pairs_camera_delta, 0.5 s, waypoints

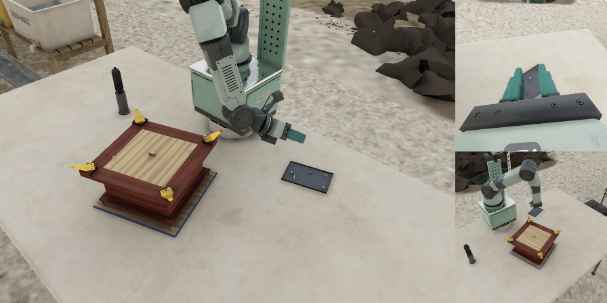R 209 -45 1096, 81 26 53, 48 24 -85, 30. Camera 1583, 0 -77 -64

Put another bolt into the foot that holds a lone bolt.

position x=+53 y=+72 z=+54 rotation rx=+21.3 ry=+10.4 rz=+10.4
